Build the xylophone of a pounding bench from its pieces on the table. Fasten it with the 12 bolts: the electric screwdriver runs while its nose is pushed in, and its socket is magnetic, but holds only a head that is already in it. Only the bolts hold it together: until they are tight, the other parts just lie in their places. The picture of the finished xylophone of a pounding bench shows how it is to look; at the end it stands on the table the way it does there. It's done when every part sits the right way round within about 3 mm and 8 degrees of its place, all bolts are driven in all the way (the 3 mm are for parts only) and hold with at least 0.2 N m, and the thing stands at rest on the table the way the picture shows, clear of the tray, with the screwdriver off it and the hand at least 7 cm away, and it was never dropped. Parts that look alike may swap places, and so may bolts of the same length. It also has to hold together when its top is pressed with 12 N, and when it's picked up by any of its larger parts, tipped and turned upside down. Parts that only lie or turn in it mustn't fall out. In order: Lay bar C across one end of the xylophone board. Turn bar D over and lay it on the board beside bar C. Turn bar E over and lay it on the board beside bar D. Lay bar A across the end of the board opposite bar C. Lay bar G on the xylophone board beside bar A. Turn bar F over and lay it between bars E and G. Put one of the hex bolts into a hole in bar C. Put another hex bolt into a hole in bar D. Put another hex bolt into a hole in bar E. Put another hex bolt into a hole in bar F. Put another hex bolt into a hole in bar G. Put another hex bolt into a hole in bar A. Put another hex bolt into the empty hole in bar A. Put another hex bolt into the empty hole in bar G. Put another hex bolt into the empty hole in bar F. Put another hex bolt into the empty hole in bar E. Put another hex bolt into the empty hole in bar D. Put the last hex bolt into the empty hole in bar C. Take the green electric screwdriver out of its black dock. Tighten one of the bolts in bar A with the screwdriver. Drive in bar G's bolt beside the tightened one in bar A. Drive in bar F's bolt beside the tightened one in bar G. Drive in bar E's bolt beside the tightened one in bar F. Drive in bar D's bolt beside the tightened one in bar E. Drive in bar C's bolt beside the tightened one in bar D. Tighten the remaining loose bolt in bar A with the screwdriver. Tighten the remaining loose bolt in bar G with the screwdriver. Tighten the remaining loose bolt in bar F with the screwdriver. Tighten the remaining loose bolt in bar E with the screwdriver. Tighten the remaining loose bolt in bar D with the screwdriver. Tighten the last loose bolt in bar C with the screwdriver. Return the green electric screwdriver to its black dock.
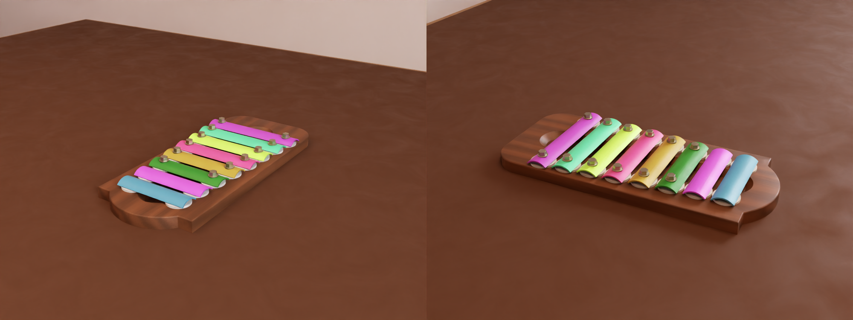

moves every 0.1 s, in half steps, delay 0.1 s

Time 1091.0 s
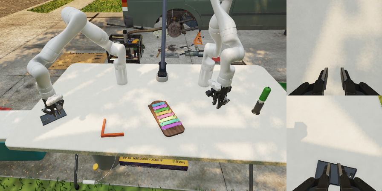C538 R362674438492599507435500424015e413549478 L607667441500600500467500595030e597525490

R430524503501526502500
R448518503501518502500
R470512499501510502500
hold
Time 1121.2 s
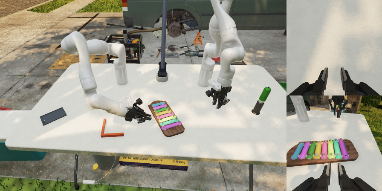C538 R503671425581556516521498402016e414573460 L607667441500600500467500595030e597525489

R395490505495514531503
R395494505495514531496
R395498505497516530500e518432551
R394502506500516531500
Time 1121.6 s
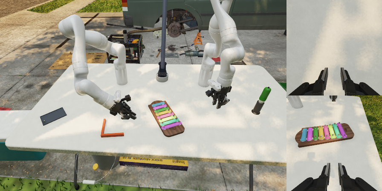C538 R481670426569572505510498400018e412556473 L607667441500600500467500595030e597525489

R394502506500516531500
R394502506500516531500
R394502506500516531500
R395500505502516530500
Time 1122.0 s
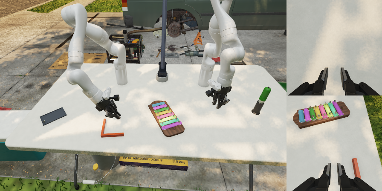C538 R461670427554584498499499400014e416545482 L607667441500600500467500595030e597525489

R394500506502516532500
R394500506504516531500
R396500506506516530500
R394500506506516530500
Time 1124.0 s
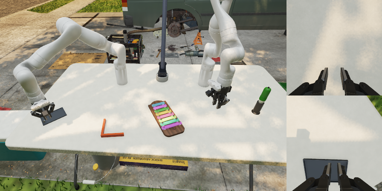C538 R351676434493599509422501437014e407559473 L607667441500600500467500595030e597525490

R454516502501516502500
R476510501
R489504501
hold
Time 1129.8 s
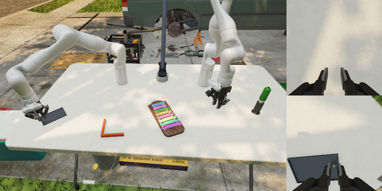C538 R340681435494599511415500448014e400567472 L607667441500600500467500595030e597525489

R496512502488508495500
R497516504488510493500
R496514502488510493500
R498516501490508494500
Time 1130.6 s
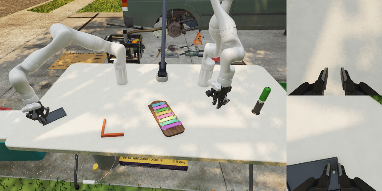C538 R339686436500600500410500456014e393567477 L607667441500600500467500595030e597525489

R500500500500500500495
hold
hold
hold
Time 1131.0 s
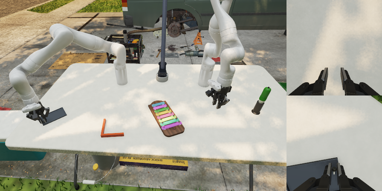C538 R339686436500600500410500456011e393567477 L607667441500600500467500595030e597525489

hold
R500500500500500500497
R500500500500500500507
R501500502
R502500504
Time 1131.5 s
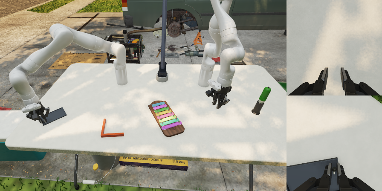C538 R339686436500600500410500456011e393567477 L607667441500600500467500595030e597525489

R503500505
R504500507
R504500509
R504500509
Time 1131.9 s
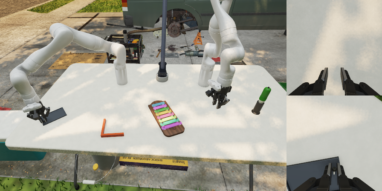C538 R340686437500600500410500456011e394566477 L607667441500600500467500595030e597525489

R504500507
R502498508
Re507496496
R500500504
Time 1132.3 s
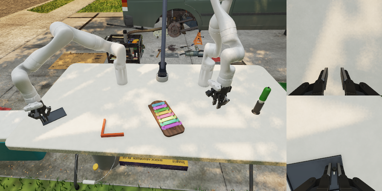C538 R341686438500600500410500456011e394564478 L607667441500600500467500595030e597525489

hold
hold
hold
hold
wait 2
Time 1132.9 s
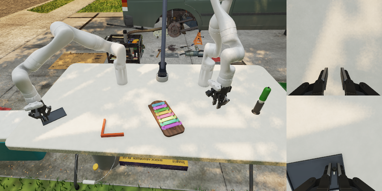C538 R341686439500600500410500456011e395564478 L607667441500600500467500595030e597525489

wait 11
R500500500500500500515
R500500500500500500503
hold
hold
hold
R500494500504500503500
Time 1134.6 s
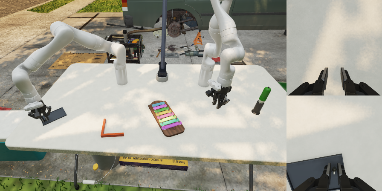C538 R341686439500600500410500456014e395564478 L607667441500600500467500595030e597525489

R500488500507500505500
R502482499510500506500
R499478503514500506500
R499480503513500505500
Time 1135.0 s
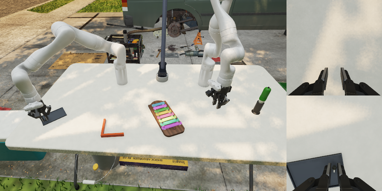C538 R341684439498600504410499456014e398564476 L607667441500600500467500595030e597525489

R500484500511500504500
R499492503506500504500
hold
hold
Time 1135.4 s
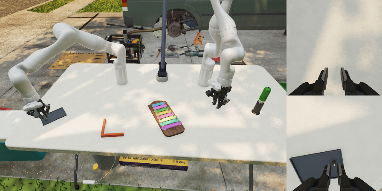C538 R340681439494599511410500456014e401565473 L607667441500600500467500595030e597525489

hold
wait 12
R502498495
R505496491
hold
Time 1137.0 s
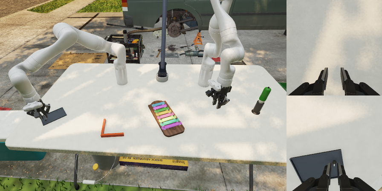C538 R341681439494599511410500456014e401565472 L607667441500600500467500595030e597525489

hold
hold
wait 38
R500504500
R500512500
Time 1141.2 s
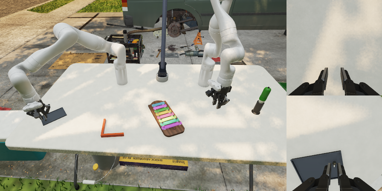C538 R341680438494599511410500456014e401565472 L607667441500600500467500595030e597525489

R500518500
R500522500500502500500
R497518499500502500500
R500514500
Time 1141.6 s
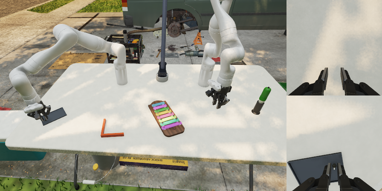C538 R341683438494599511410500456014e401567471 L607667441500600500467500595030e597525489

R500508500
R500506500
R500506500
R500506500
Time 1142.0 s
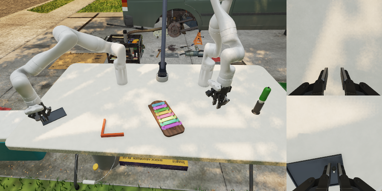C538 R341686438494599511410500457014e400568471 L607667441500600500467500595030e597525489

R500506500
R502508499
R502508499
hold
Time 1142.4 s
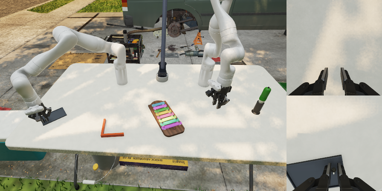C538 R341687438494599511410500457014e400568471 L607667441500600500467500595030e597525489

R502506499502500499493
hold
hold
hold
hold
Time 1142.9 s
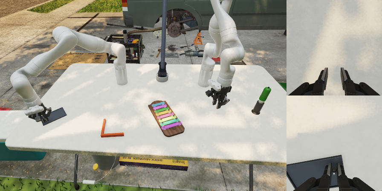C538 R341687438494599512410500457011e400569470 L607667441500600500467500595030e597525489

R501506502
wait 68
R501504502
R503492501
R506478499499498498500
R522460496497490499500
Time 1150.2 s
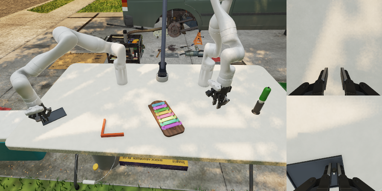C538 R341687438494599512410500457011e400569470 L607667441500600500467500595030e597525489

R546452493497484499500
R573456489498474501500
R588460488500470500500
R596466486499466498500
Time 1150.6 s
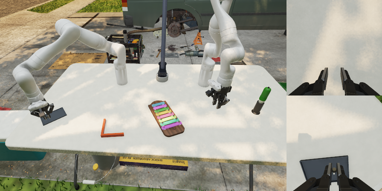C538 R350678437494599509415500447011e407559473 L607667441500600500467500595030e597525489

R596472486498466496500
R597476488498464496500
R599482489498464496500e555458517
R601490488498464496500
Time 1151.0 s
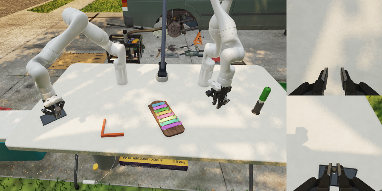C538 R370672434493600507431500427011e418547478 L607667441500600500467500595030e597525489

R601496488498466496500
R599500489497468495500
R602500485496468491500
R603500487494470487500
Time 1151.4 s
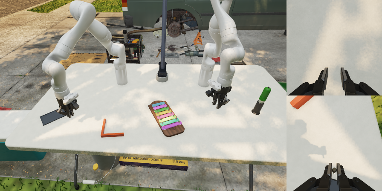C538 R391671432494600503452500412011e428541481 L607667441500600500467500595030e597525489

R603500487494474483500
R603500487492478479500
R603500487492480475500
R601500488493482472500
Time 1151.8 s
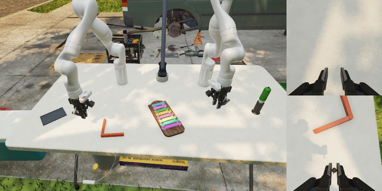C538 R413671429505600498470500405011e430537484 L607667441500600500467500595030e597525489

R600498486492484470500e478504504
R603500487493484468500
R606500488493484468500
R604500489495484467500
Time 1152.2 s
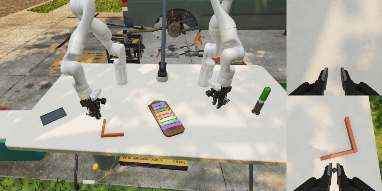C538 R435670426525597495483499401011e426538486 L607667441500600500467500595030e597525489

R603498487497484466500
R602500485498484468500
R602500485499484467500
R603500487499484467500e477544462
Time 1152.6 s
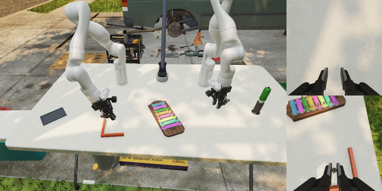C538 R454670424544590496493499400011e420543482 L607667441500600500467500595030e597525489

R600498486499484467500
R606498488500484469500
R603498487503484470500
R604500489505484469500
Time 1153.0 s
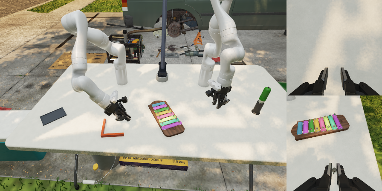C538 R478670421565576504507499400011e416553473 L607667441500600500467500595030e597525489

R602504490505484469500
R602506490505484469500
R601506488505484469500
R605508491506484468500
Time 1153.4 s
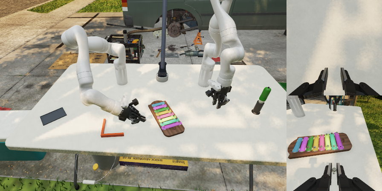C538 R500670419579560514518500402011e416569462 L607667441500600500467500595030e597525490

R599512489507486470500
R587518491507488474500
R568524493506490479500e539582461
R538528497503494487500
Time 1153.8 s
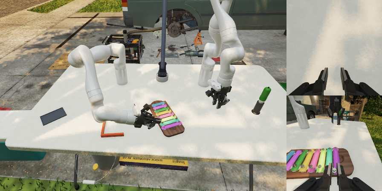C538 R518672417587543525528499404011e421590450 L607667441500600500467500595030e597525490

R514528497
R500520496
R500510500
hold
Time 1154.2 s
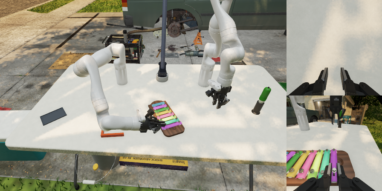C538 R525677416589536529532499405011e425599446 L607667441500600500467500595030e597525489

hold
hold
hold
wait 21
R500502500497500499500
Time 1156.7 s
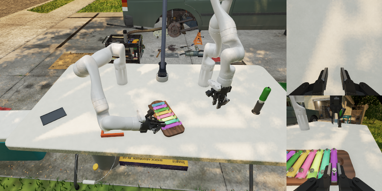C538 R525678416588536529532499405011e425599446 L607667441500600500467500595030e597525489

R500504500
R500504500
R500504500
hold
